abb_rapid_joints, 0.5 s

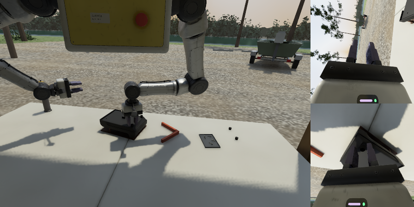R joints 23 24 -96 117 21 -89 81, 151 -33 852, -1 1 -100, -26 96 1, 26. L joints 29 70 -91 107 32 46 96, 317 251 995, 43 -90 0, 0 0 -100, 26. Torso joints 523. Base. Camera -604 -33 1287, 91 -14 -40, -14 -99 3
T_ROB_R: MoveAbsJ [23.4,24.1,-96.4,116.6,20.8,-89.5,81.0], vmax, fine, tool0;
T_ROB_R: g_MoveTo 25.8;
T_ROB_L: MoveAbsJ [28.9,70.2,-91.4,106.8,32.3,45.9,96.4], vmax, fine, tool0;
T_ROB_L: g_MoveTo 25.7;
Set_torso [522.5];
Set_base [0.0,0.0,0.0];

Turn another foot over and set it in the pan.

T_ROB_R: MoveAbsJ [23.6,24.2,-95.7,119.8,21.4,-92.7,81.6], vmax, fine, tool0;
Set_base [0.1,-0.1,0.0];
